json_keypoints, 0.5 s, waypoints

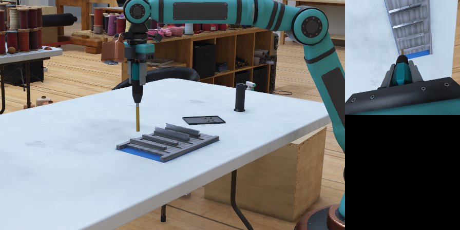R 691 528 221, -1 -1 -100, -100 5 1, 34. Base. Camera -409 1958 572, 54 -80 -25, -83 -56 2
{"arm": {"points": [692.5, 528.9, 340.9, 717.7, 526.2, 220.6, 664.2, 529.1, 221.2]}, "base": [0.0, 0.0, 0.000]}

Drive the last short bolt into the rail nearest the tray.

{"arm": {"points": [694.6, 539.7, 328.9, 703.2, 538.2, 208.8, 682.9, 539.3, 209.0]}, "base": [0.1, 0.8, 0.000]}
